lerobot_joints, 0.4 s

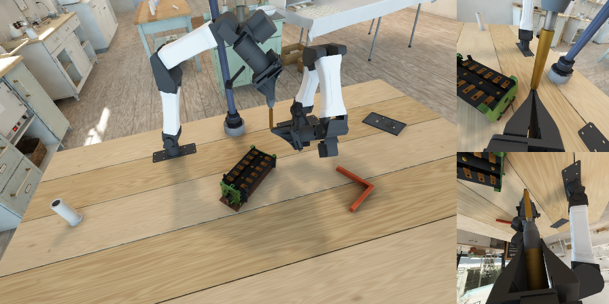R joints 69 16 54 70 90 0, 208 96 286, 22 60 -77, -94 35 0, 30. L joints 9 16 125 82 29 41, 215 111 134, -46 -82 -36, -87 50 -4, 2. Camera 820 -148 682, -70 9 -70, 23 97 -11
{"right_j1.pos": 69.4, "right_j2.pos": 15.5, "right_j3.pos": 54.1, "right_j4.pos": 70.4, "right_j5.pos": 89.8, "right_j6.pos": 0.1, "right_grip.pos": 40, "left_j1.pos": 8.7, "left_j2.pos": 15.9, "left_j3.pos": 124.6, "left_j4.pos": 82.0, "left_j5.pos": 29.0, "left_j6.pos": 41.5, "left_grip.pos": 3}

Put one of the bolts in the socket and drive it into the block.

{"right_j1.pos": 69.4, "right_j2.pos": 17.0, "right_j3.pos": 51.6, "right_j4.pos": 72.0, "right_j5.pos": 89.8, "right_j6.pos": 0.3, "right_grip.pos": 33, "left_j1.pos": 8.7, "left_j2.pos": 15.6, "left_j3.pos": 124.6, "left_j4.pos": 81.9, "left_j5.pos": 29.1, "left_j6.pos": 41.4, "left_grip.pos": 0}
